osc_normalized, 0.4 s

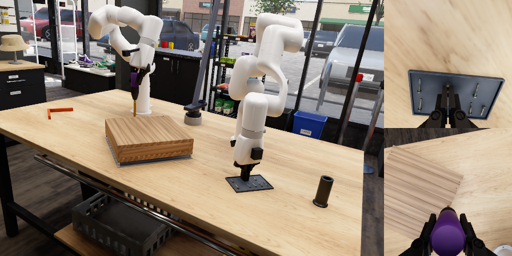R 362 -109 277, 37 -6 -93, -18 -98 -1, 36. L 427 476 34, 1 1 -100, -81 58 0, 2. Camera 1324 738 522, -82 -46 -34, -51 85 9

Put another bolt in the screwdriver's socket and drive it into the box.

[-0.004, -0.002, -0.055, 0.000, 0.000, 0.000, 0.98, -0.081, -0.125, 0.260, -0.266, 0.000, 0.127, 0.99]
